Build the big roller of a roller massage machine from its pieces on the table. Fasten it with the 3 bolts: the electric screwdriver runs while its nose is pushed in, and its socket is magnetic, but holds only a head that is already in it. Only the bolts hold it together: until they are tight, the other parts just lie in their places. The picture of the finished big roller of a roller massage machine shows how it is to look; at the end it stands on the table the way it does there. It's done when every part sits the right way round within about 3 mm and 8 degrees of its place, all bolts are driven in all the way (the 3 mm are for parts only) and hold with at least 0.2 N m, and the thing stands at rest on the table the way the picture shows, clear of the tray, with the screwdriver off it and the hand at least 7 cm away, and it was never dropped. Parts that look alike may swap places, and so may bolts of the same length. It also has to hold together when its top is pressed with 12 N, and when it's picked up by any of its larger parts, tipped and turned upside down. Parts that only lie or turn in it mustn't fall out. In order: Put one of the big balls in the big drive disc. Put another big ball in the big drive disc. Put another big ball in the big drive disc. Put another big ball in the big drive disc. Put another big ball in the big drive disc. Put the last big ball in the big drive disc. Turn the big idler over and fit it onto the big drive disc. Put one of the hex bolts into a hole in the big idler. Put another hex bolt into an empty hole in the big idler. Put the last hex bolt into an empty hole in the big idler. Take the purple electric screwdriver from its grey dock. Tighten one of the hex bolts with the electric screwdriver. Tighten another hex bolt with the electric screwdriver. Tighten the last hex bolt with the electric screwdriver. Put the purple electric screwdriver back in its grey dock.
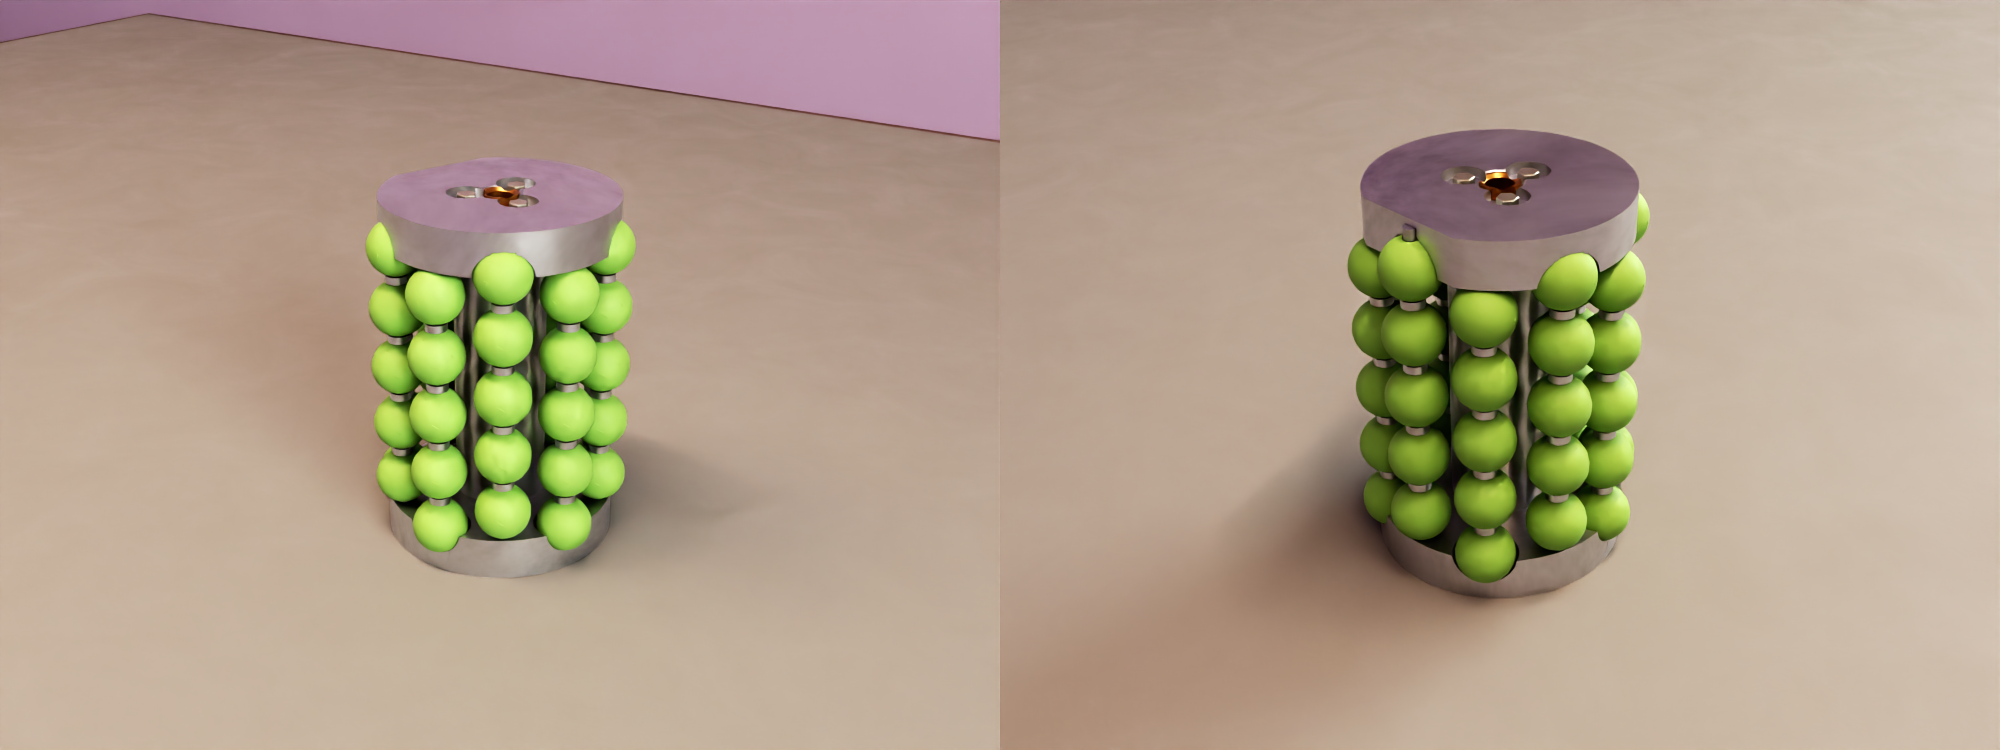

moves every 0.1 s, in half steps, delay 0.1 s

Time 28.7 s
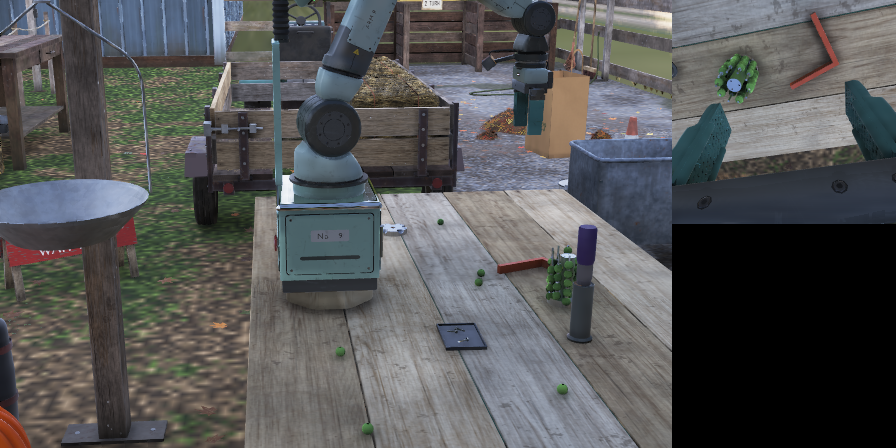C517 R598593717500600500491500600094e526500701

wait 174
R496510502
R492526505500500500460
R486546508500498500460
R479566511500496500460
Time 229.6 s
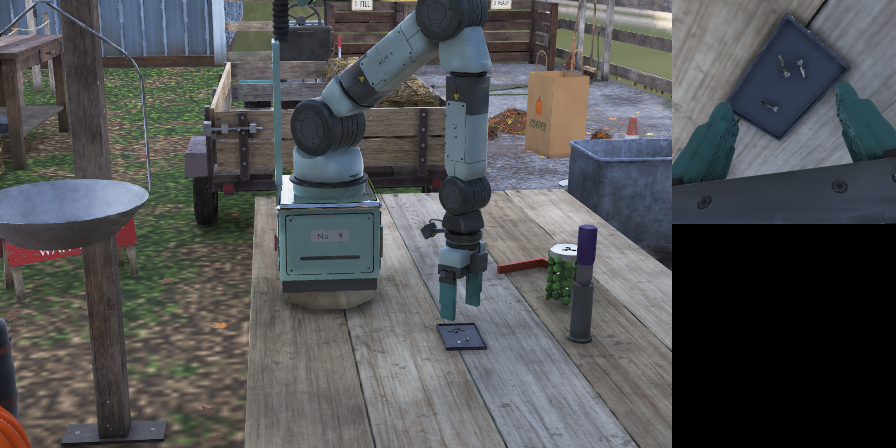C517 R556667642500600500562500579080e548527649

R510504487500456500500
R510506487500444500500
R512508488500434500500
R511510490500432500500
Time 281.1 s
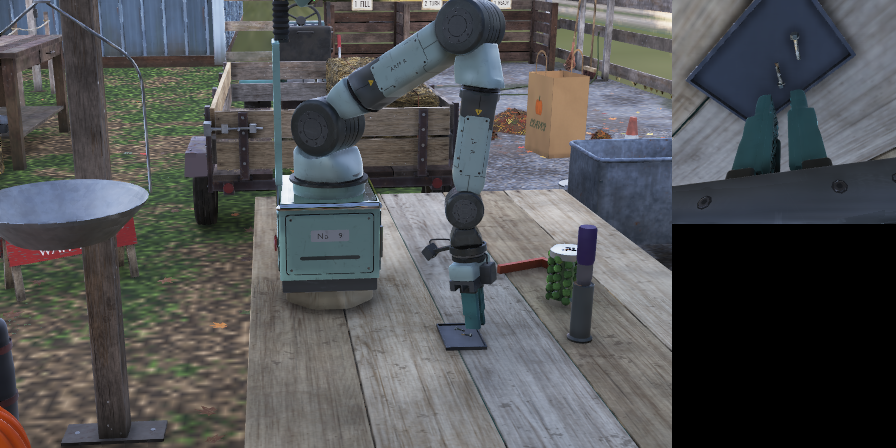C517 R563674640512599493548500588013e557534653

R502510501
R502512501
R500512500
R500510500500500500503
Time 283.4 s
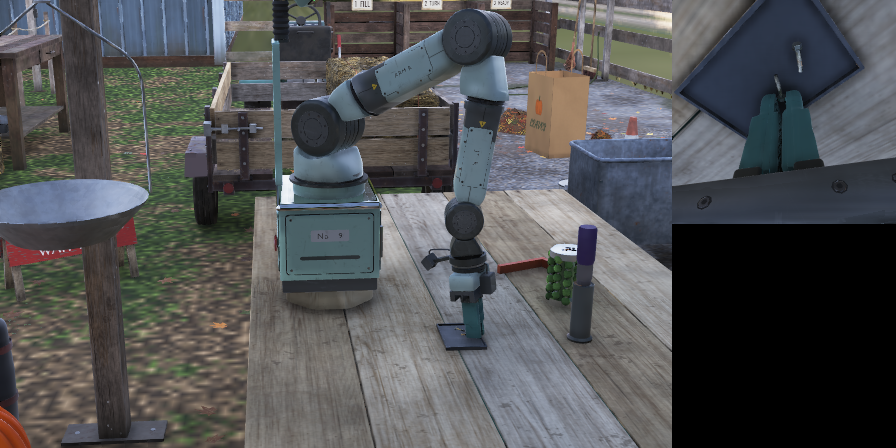C517 R563678640512599494547500588006e560539652

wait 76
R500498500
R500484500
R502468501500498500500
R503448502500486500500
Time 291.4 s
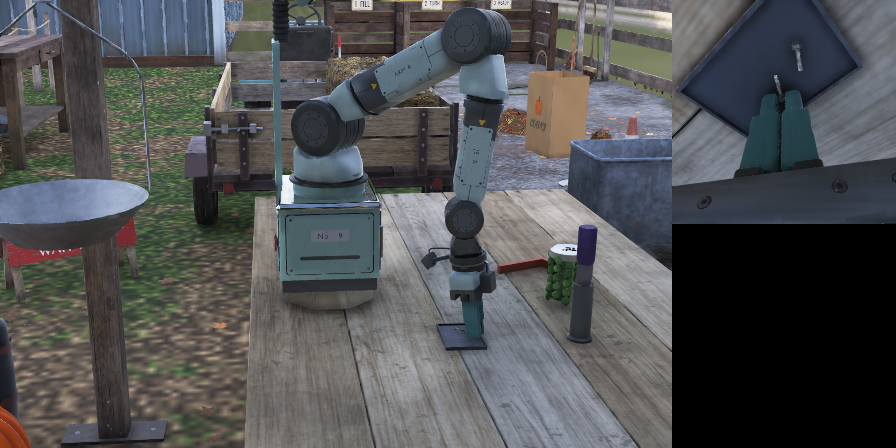C517 R563677640512599494547500588006e559537652

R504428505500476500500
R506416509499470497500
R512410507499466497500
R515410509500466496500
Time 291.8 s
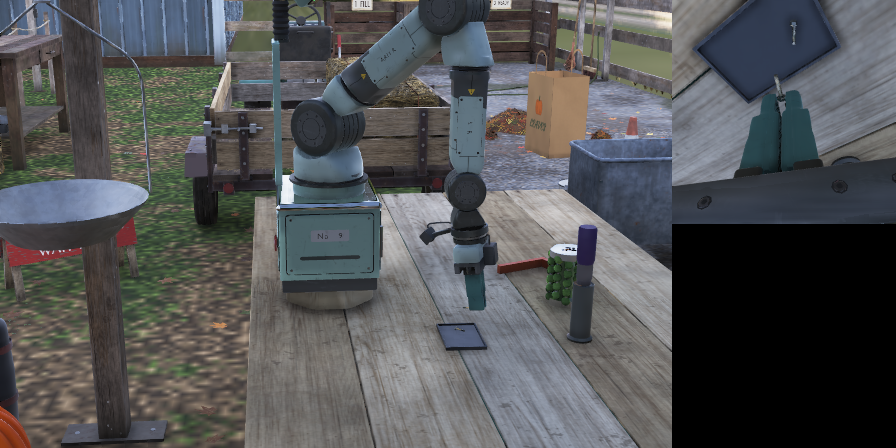C517 R564662641514599495533500595006e547523654

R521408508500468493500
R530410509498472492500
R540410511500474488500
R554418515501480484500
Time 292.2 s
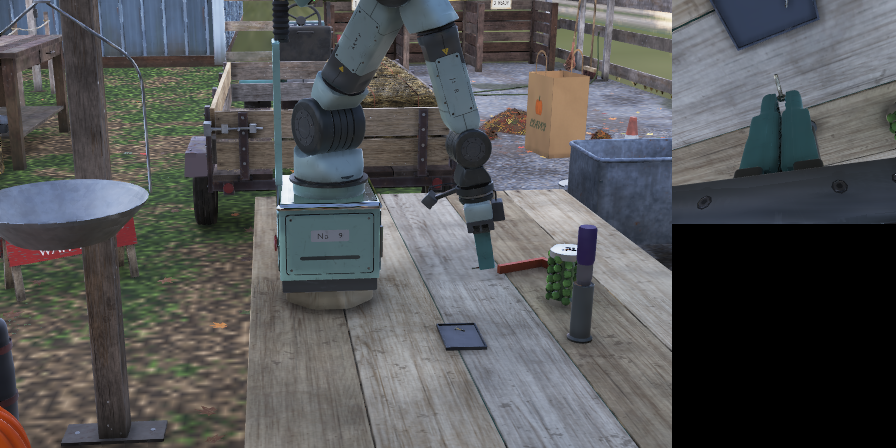C517 R569642643520598498509500600006e524510651

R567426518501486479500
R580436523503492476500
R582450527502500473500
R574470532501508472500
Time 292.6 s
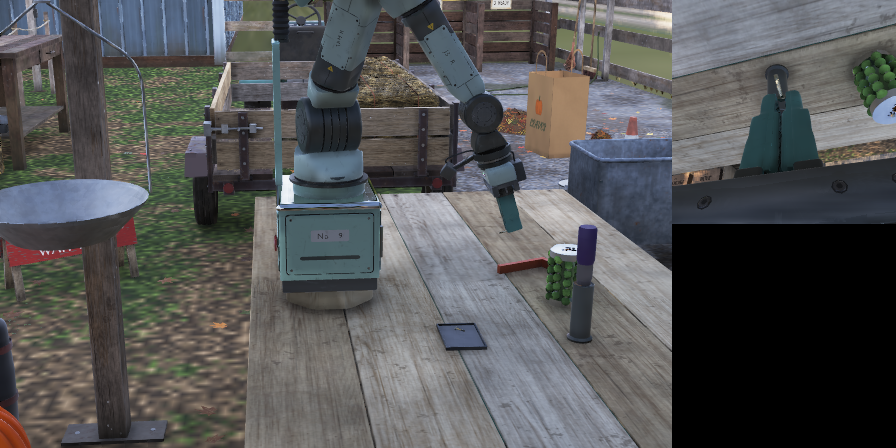C517 R582625647533594501497500600006e512506650

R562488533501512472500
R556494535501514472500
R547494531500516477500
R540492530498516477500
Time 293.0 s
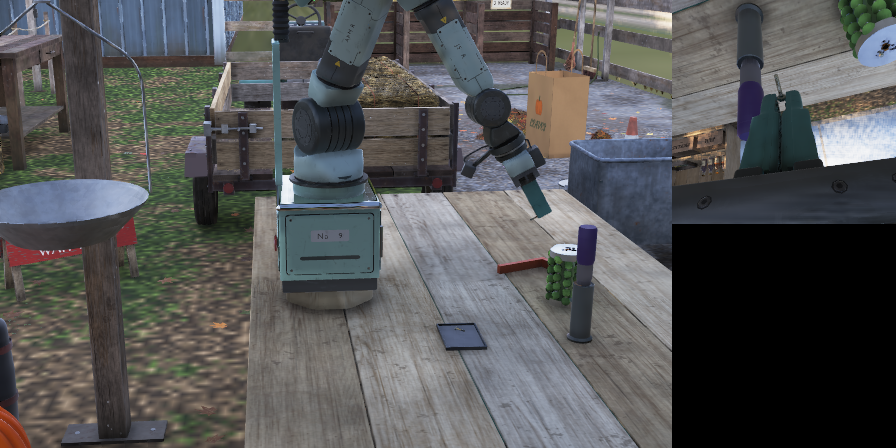C517 R597621654552586498505499600006e520504661

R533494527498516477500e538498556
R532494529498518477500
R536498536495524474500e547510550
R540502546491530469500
